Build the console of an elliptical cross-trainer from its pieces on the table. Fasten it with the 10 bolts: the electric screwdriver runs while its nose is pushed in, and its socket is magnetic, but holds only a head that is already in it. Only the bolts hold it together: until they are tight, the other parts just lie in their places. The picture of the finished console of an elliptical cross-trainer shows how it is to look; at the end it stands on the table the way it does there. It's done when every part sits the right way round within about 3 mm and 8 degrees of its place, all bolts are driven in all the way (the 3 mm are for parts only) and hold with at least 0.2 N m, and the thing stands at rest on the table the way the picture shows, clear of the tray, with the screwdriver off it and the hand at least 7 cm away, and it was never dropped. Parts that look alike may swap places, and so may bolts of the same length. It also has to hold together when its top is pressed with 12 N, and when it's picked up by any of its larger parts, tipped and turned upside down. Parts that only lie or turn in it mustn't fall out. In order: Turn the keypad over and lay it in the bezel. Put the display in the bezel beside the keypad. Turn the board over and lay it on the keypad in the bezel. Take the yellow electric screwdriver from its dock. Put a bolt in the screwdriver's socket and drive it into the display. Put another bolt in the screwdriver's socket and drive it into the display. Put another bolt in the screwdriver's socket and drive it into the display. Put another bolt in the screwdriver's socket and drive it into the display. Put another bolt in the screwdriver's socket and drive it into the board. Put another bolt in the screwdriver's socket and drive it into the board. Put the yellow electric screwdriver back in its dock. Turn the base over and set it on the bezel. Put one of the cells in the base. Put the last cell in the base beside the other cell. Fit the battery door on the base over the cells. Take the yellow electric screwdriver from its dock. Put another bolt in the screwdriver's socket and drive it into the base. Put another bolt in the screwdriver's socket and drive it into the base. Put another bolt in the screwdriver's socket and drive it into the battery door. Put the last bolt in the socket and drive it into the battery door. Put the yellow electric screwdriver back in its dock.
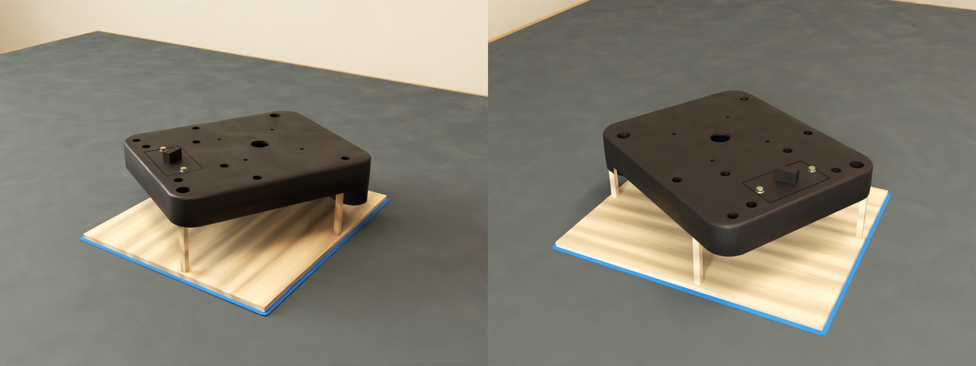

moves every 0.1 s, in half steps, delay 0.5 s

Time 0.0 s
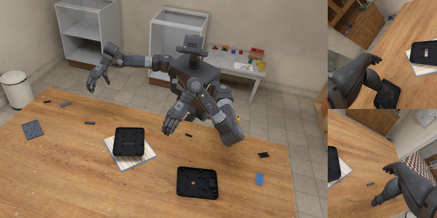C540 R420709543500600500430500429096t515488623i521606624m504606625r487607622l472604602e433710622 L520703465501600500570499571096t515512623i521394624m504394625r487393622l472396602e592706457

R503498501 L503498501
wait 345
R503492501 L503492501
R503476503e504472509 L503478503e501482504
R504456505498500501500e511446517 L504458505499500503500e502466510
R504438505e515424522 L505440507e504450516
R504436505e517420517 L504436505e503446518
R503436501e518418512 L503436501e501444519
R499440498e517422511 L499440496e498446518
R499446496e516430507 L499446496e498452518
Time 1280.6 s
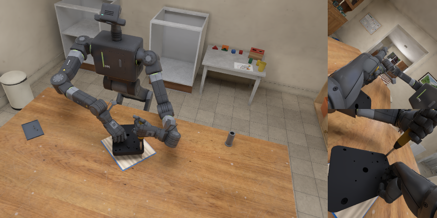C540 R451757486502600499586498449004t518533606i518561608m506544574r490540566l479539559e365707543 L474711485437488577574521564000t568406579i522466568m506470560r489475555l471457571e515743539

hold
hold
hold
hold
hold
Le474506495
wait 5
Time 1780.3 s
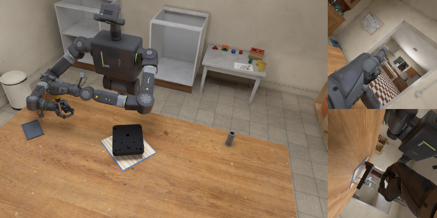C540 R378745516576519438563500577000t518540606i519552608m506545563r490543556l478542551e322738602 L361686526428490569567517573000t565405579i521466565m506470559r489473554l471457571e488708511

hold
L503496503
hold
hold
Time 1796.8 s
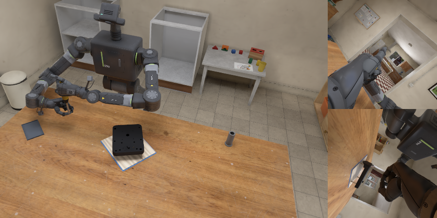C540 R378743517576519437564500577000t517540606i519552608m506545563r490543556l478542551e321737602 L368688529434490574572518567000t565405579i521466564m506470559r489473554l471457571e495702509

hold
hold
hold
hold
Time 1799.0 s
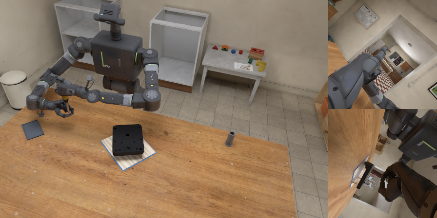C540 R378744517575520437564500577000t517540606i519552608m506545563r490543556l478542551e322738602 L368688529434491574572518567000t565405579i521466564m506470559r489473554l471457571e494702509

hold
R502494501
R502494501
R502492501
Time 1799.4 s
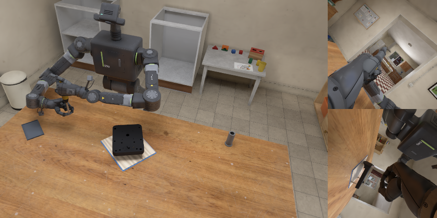C540 R379742517575520437564500577000t517540606i519552608m506545563r490543556l478542551e321737603 L368688529434491574572518567000t565405579i521466564m506470559r489473554l471457571e494702509

hold
hold
R502494501i503485490
hold
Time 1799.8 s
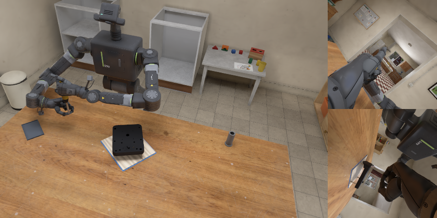C540 R379741517575520437564500577000t518540606i519552608m506545563r490543556l478542551e321737602 L368688529434491574572518567000t565405579i521466564m506470559r489473554l471457571e494701509

hold
hold
hold
hold
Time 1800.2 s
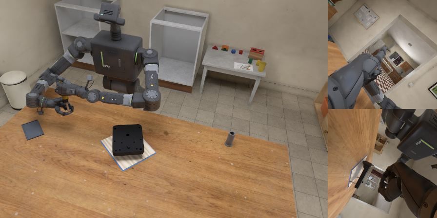C540 R379741517575520437564500577000t518540607i519552608m506545563r490543556l478542551e321737602 L368688529434491574573518566000t565405579i521466564m506470559r489473554l471457571e494701509

hold
hold
Rt501517487
hold
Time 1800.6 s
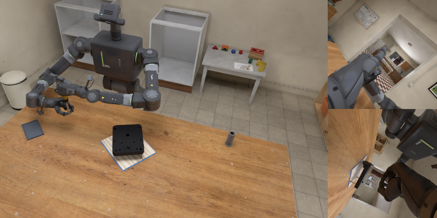C540 R379741517575520437564500577000t519540607i519552608m506545562r490543556l478542551e321737602 L368688529434491575573518566000t565405579i521466564m506470559r489473554l471457571e494701509

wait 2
R502498501500498500500
R502498499500494500500
R500498500500490500500
R500496500500486500500
R501496502500492500500
R501496504500502500500
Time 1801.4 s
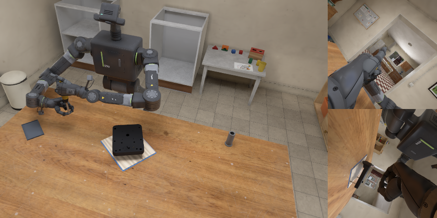C540 R379741517576519438564500577000t519540607i519552608m506545562r490543556l478542551e321737602 L368688529434491575573518566000t565405579i521466564m506470559r489473554l471457571e494701509

R501496504500514500500e488496524
R499496504501520502500
R501496502501522502500
R502496501500518500500
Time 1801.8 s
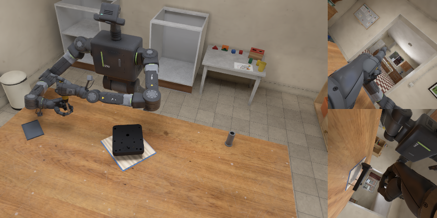C540 R379741517580519443558500581000t519540607i519552608m506545562r490543556l478542551e322737598 L368688529434491574572518567000t565405579i521466564m506470559r489473554l471457571e494701509

hold
R504496499498498501500
R502496499498490501500
R502496501500486500500
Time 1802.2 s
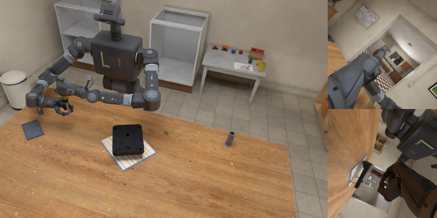C540 R378741517573520435567500574000t519540607i519552608m506545562r490543556l478542551e320736604 L368688529434491575573518566000t565405579i521466564m506470559r489473554l471457571e495701509

Rt500517487
hold
hold
hold
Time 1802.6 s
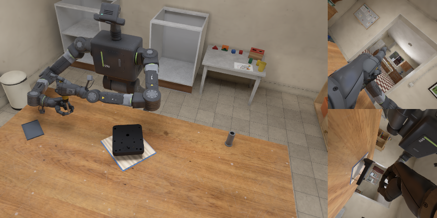C540 R378741517572519434568500574000t519540607i519551608m506545562r490543556l478542551e320737605 L368688529434492574573518566000t565405579i521466564m506470559r489473554l471457571e495701509

hold
hold
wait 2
R502498501
hold
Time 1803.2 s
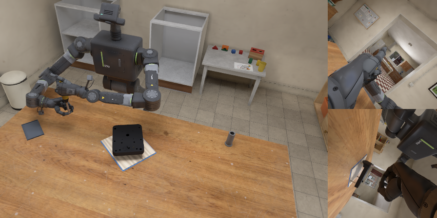C540 R378741517575519437565500576000t519540607i519551608m506545562r490543556l478542551e321737603 L368688529434492574573518567000t565405579i521466564m506470559r489473554l471457571e495701509

R501500502
R501502502
hold
R502500501501498502500
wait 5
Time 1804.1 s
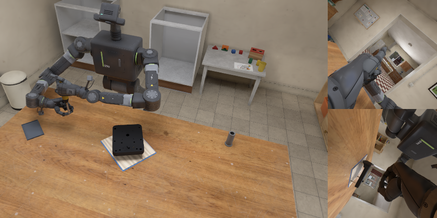C540 R378741517575519437564500576000t519540607i519551608m506545562r490543556l478542551e321737603 L368688529434491574572518567000t565405579i521466564m506470559r489473554l471457571e495701509

R504496501500496500500
R505494503500490500500
R502492501500484500500
R501494502500480500500
R501496502500484500500i503485489
R501496502t499517487
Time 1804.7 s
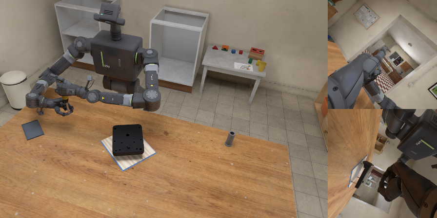C540 R378741517576520438563500577000t519540607i519551608m506545562r490543556l478542551e321737602 L368688529434491574572518567000t565405579i521466564m506470559r489473554l471457571e494702509

R500496500498506501500
R500496500498516501500
R502496499500524500500
R504498501500528500500
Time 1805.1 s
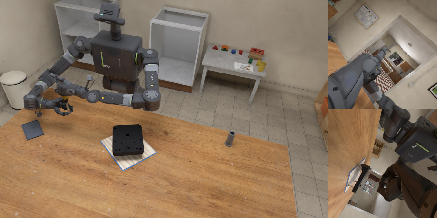C540 R379741517582519447554500584000t519540607i519551608m506545562r490543556l478542551e322736597 L368688529434491574572518567000t565405579i521466564m506470559r489473554l471457571e494701509

R506498498500528500500e488502545
R506498500500526500500
R504496501500516500500
R504498501i503485489
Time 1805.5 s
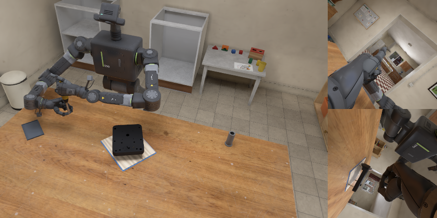C540 R378741517578519440561500579000t519540607i519552608m506545562r490543556l478542551e321737600 L368688529434491575573518566000t565405579i521466564m506470559r489473554l471457571e494701509

R504498501500494500500
R505498503500486500500
R503496503500482500500
R499496502500482500500 L503496503500500500500
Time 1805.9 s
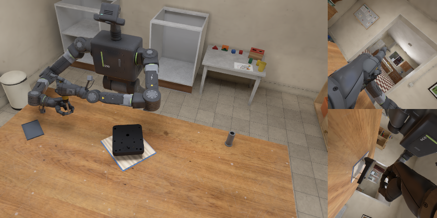C540 R378741516567519428573500568000t517540607i519552608m506545562r490543556l478542551e319737608 L368688529434491574573518566000t565405579i521466564m506470559r489473554l471457571e495701509

R499498502500488500500
hold
hold
Rt502517488
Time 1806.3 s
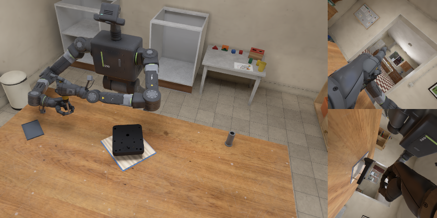C540 R379741516572519433568500573000t517540606i519552609m506545562r490543556l478542551e320737605 L368688529434491574572518567000t565405579i521466564m506470559r489473554l471457571e495701509

hold
hold
hold
hold
R502498501501496502500
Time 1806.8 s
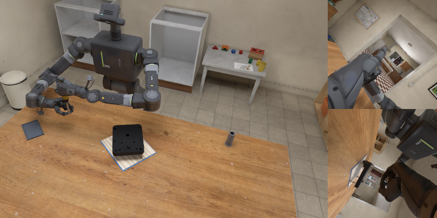C540 R378741517575519437564500577000t517540606i519552609m506545562r490543556l478542551e321737603 L368688529434491574572518567000t565405579i521466564m506470559r489473554l471457571e495702509

R502496501500490500500
R500496500500484500500
R500494500498482501500
R502496499
R502496501500500500500 L502498501
R504496501500514500500
R505496503500526500500
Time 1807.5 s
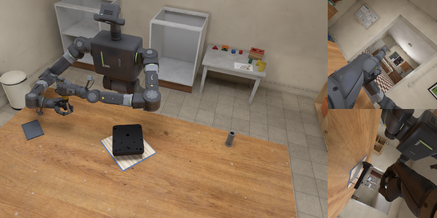C540 R378741517578519441560500580000t517540606i519552609m506545562r490543556l478542551e321737600 L368688529434491574572518567000t565405579i521466564m506470559r489473554l471457571e495702509

R506496505501530502500e486502552
R506496505500528500500
R505496503500516500500
R502498501500502500500
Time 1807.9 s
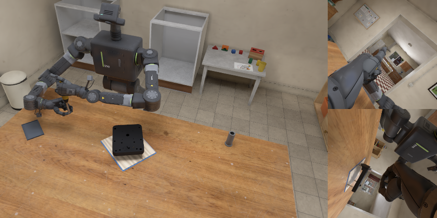C540 R378741517579519442559500581000t517540606i519552609m506545562r490543556l478542551e322737599 L368688529434491574572518567000t565405579i521466564m506470559r489473554l471457571e495702509

R500496500500488500500
R500496500500482500500
R500496500500484500500t503517487
hold
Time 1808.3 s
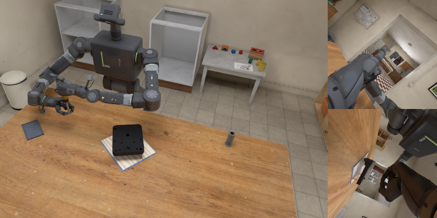C540 R379741517568519430572500570000t517540607i519552608m506545562r490543556l478542551e320737607 L368688530434491574573517567000t565405579i521466564m506470559r489473554l471457571e495701509

hold
hold
hold
hold
